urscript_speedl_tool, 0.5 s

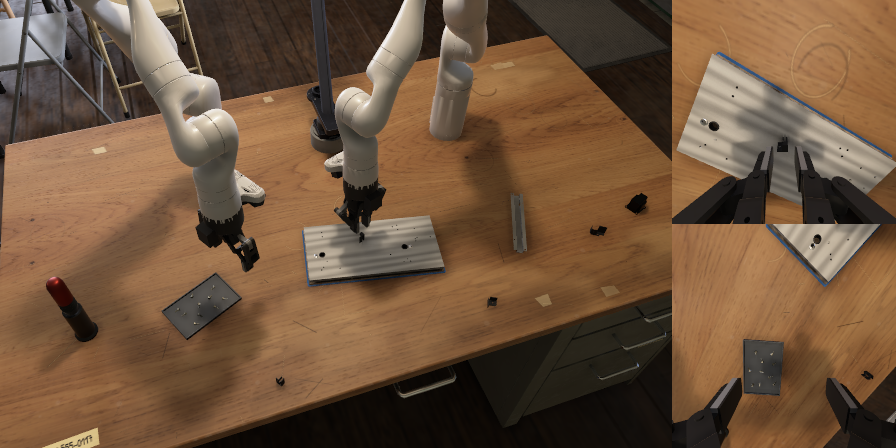R -210 938 695, 0 100 0, 75 0 -67, 85. L 55 1026 851, 3 100 -4, 79 0 61, 24. Camera 1109, 0 77 63, 100 0 0

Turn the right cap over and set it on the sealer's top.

speedl(in_tool([0.000, 0.000, 0.000, 0.00, 0.00, 0.00]), a=5) # right
rq_move(0) # right
speedl(in_tool([0.043, 0.001, 0.007, -0.01, -0.68, 0.00]), a=5) # left
rq_move(214) # left
